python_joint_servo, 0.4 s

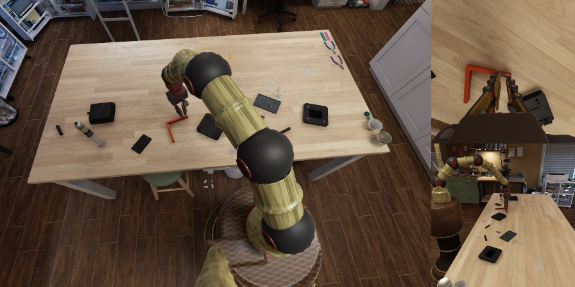R joints -27 43 30 63 0 45 -6, 652 315 63, -2 -2 -100, 54 -84 0, 13. Torso joints 255. Base. Camera 40 191 963, 41 -4 -91, -9 -100 0
arm.servo_j([-0.468, 0.753, 0.523, 1.099, 0.001, 0.782, -0.098])
arm.gripper.move(0.013)
torso.move(0.255)
base.move(0.000, 0.000, 0.000)

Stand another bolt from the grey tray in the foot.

arm.servo_j([-0.453, 0.790, 0.495, 1.067, 0.060, 0.849, 0.535])
